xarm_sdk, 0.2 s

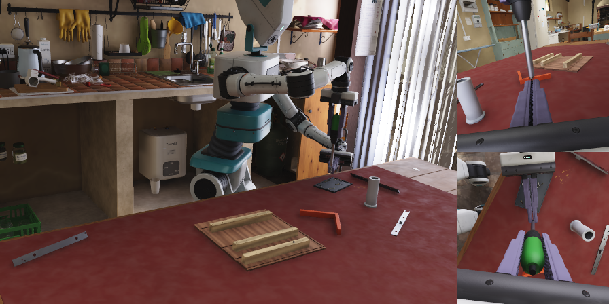R 427 -96 242, 1 -1 -100, 97 -22 1, 30. L 428 -87 95, 0 -100 -7, -100 0 0, 2. Base. Camera 589 -1949 702, -29 91 -29, 95 31 5
right.set_servo_cartesian([426.8, -96.3, 241.9, 179.4, 0.5, 77.0])
right.set_gripper_position(200)
left.set_servo_cartesian([428.4, -87.5, 95.4, 176.1, -86.1, -86.0])
left.set_gripper_position(15)
base.move(0.0, 0.0, 0.0)

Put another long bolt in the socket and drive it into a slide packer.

right.set_servo_cartesian([426.7, -96.3, 233.8, 179.3, 0.5, 77.0])
right.set_gripper_position(0)
left.set_servo_cartesian([428.0, -88.3, 99.3, 176.5, -86.8, -86.5])
left.set_gripper_position(30)
base.move(-0.1, 0.0, 0.0)
